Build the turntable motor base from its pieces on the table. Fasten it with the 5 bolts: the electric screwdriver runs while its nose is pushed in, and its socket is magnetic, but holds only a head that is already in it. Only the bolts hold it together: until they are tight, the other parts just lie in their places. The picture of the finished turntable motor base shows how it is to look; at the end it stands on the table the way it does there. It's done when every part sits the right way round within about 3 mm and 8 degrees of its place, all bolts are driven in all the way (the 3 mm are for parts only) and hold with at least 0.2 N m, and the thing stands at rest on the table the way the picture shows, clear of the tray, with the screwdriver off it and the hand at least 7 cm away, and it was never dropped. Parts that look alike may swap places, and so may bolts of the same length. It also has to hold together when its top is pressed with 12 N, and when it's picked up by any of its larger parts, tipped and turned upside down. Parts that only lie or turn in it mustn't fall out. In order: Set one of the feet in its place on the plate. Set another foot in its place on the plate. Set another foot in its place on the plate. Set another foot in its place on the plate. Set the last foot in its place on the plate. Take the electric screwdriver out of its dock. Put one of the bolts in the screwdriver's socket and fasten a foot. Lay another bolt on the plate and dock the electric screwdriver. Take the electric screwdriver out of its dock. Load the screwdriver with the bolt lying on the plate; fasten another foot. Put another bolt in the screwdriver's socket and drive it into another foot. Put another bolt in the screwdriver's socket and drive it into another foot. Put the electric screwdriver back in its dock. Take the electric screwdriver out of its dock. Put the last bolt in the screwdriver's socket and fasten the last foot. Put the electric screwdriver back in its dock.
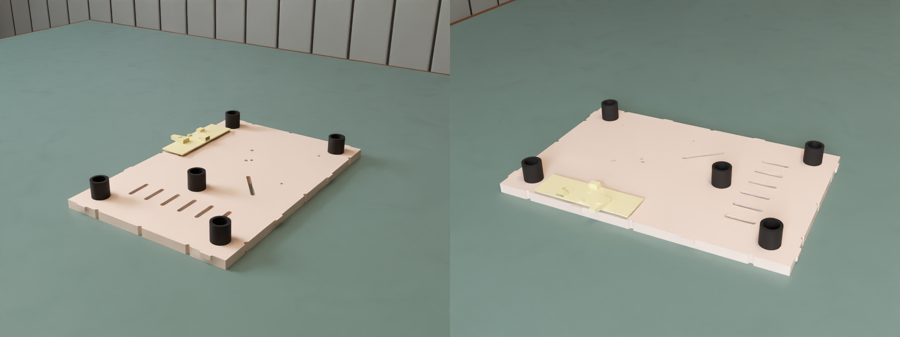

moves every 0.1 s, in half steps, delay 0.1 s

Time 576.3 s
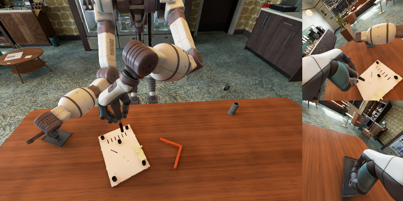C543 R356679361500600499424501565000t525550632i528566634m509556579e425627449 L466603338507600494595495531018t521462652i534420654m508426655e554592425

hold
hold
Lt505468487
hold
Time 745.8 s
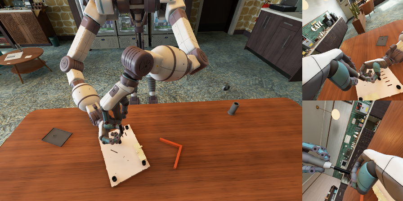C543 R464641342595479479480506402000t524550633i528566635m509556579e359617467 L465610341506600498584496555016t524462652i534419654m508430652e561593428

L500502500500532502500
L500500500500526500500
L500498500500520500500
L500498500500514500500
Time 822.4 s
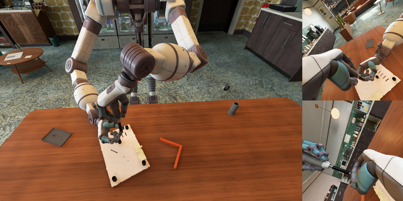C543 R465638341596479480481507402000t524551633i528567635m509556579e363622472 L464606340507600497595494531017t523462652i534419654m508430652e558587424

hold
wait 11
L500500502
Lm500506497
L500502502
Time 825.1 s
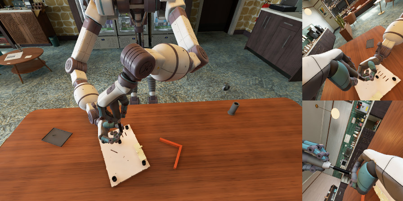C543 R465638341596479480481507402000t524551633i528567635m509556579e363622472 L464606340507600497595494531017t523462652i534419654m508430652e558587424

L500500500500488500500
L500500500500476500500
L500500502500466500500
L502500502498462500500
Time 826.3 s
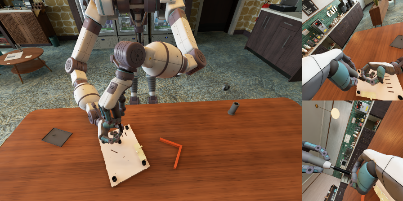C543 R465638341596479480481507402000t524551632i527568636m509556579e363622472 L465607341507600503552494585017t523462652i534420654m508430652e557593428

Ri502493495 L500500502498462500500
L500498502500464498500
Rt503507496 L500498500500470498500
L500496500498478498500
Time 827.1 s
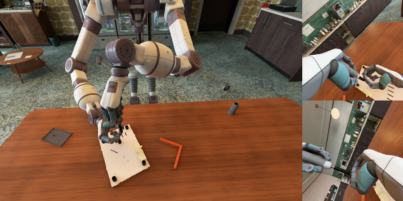C543 R465638341596479480481507402000t525551632i528568636m509556579e363622472 L465607341507600504522494597017t523462652i534420654m508430652e552596428

hold
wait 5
Rt501507497
hold
hold
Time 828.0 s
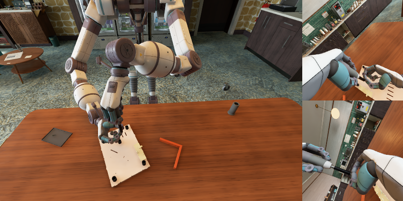C543 R465638341596479480481507402000t525551632i528568636m509556579e363622472 L465607341506600504522494597017t523462652i534420654m508430652e552596428

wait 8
Ri501491495
hold
Lt505469489
Rt502507497
hold
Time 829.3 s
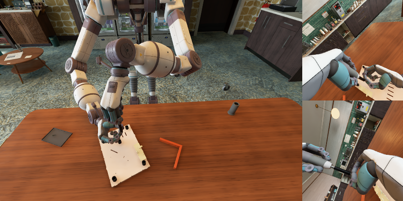C543 R465638341596479480481507402000t524551632i527568636m509556579e363622472 L465607341507600504522494597016t523462653i534419654m508430652e552596428

hold
Ri502491494
hold
hold
hold
hold
hold
hold
Lt504469488
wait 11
Rt501504498i501494496
Rt500501500i500499500
Rt500499500i500501500
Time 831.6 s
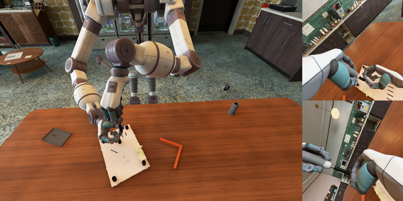C543 R465638341596479480481507402000t525551633i527568636m509556579e363622472 L465607341507600505522494597016t523462653i534419654m508430652e552596428

hold
Rt500499500i500502500
Rt500498500
Rt500495500i499504500
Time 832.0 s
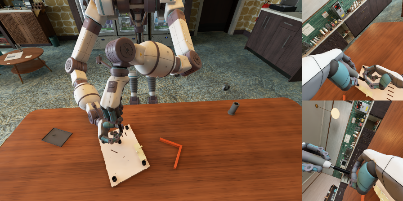C543 R465638341596479480481507402000t525550633i527569636m509556579e363622472 L465606341506600504522494597016t523462653i534419654m508430652e552595428

Rt500492500i499507499m500499506
Rt500493500m500500507 Lt505469488
Rt500495500m500500507
Rm500500507
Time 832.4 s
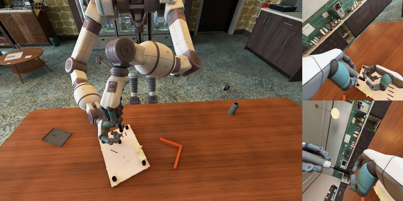C543 R465638341596479480481507402003t525542633i526576635m509555585e363622472 L465606341506600504522494597016t523462653i534419654m508430652e552596428

Rm500499506
Rm500499505
hold
R494500501 L500494500
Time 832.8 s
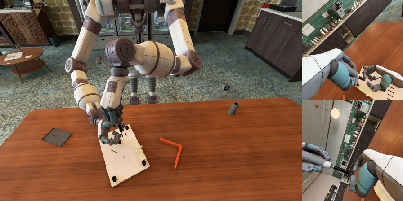C543 R465638341596479480481507402004t525541633i526576635m509554592e363622472 L465606341507600504522494597016t523462653i534419654m508430652e552596428

R479500505 L500484498
R459502510502502502500t500497501i500503500 L498484488500504500500
R441504515505504509500t499493501i499506500 L494506471500508500500
R444508518509506517500t500490501i499509500 L491536453500512500500
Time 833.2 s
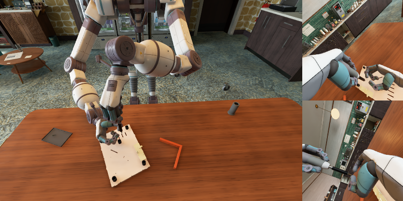C543 R459639343596481479480508402006t525539633i526578635m509554592e357620475 L465605339507600504524494597016t523462653i534419654m508430652e551594427

R462510514514508524500t500489501i499510500 L489558435500516500500e485492492
R486514514518510530500t500489500i499511500 L487566425498518500500
R496512511519512532500t499489506i498511506 L490570421498520500500
R496516513519514534500t498489512i497510512 L491572423498520502500
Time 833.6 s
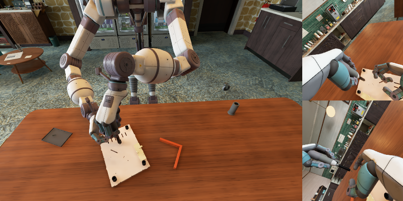C543 R452641345596497473473513405024t524528634i525589635m509554592e351617480 L463614328508600504533494594016t523462653i534419654m508430652e548592425

R496514511519514534500t497489516i497510516 L489572425498518502500t504469488
R496512511519512534500t498490513i499505512 L490570435496516501500
R496514511519512532500t501490507i499508506 L494566458496510501500
R495516509519512532500t501491503i500510503 L497558480
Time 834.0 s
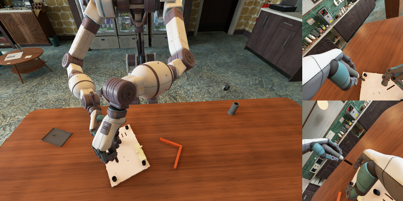C543 R452646347591522465461519410045t521513650i522603652m509554592e351620486 L461629313508600504544493589016t523462653i534419654m508430652e539590422

R497516510519512534500i500509501e506502489 L499542496498502502500
R497512508519512534500t499495500 L500526500
R499514508519514534500
R499516508519514534500 L500502500498500500500
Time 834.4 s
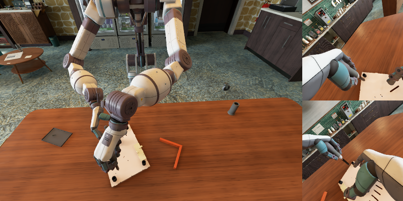C543 R450650349580547463449521417059t522504653i522613655m509554592e353621485 L460639311507600503546494588016t523462653i534419654m508430652e537592423

R501518510519512534500e519498465
R499516508521512533500
R499516506521512533500
R501522506521512533500
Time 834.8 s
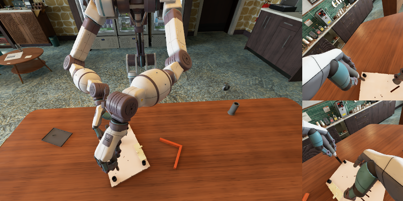C543 R449654350564568463437519425061t522502653i522613655m509554592e357621479 L460639311507600502546495588016t523462653i534419654m508430652e537592424

R501530506519512532500
R503538506516510528500
R503552504511506519500e528508482
R502556502
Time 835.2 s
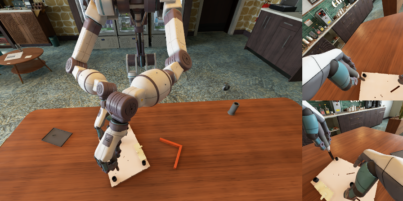C543 R448662352544585470427514433061t522502653i522613655m509554592e365623471 L460639311507600502546495588016t523462653i534419654m508430652e537592424

R498546500
R500528500
R500512500
hold
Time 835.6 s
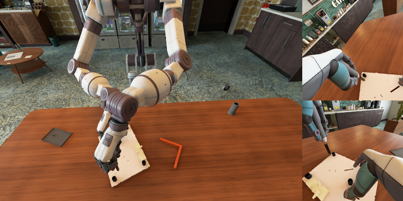C543 R448670352542586470427513433061t522502653i522613655m509554592e367624472 L460639311507600502546495588016t523462653i534419654m508430652e537592424

hold
hold
hold
hold
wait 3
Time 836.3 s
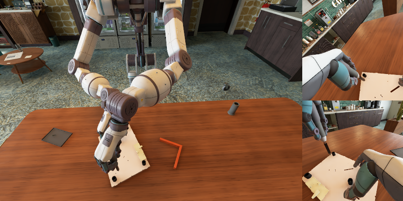C543 R448670352542586470427513433061t522502653i522613655m509554592e367624472 L460639311507600502546495588016t523462653i534419654m508430652e537592424

hold
hold
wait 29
L498498500
L495500497
